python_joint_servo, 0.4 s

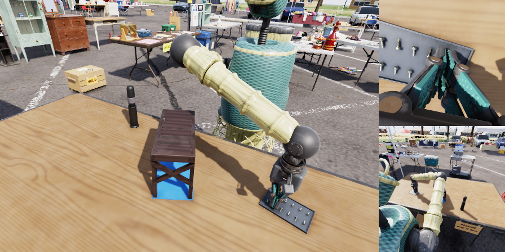R joints 112 0 66 82 -62 -71 -93, 719 244 29, -2 0 -100, -24 -97 0, 1. Torso joints 435. Base. Camera 1244 162 564, -77 -36 -53, -45 89 5
arm.servo_j([1.955, -0.003, 1.146, 1.437, -1.088, -1.236, -1.626])
arm.gripper.move(0.001)
torso.move(0.435)
base.move(0.000, 0.000, 0.000)

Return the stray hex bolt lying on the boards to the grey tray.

arm.servo_j([1.949, -0.005, 1.137, 1.440, -1.093, -1.223, -1.622])
arm.gripper.move(0.000)
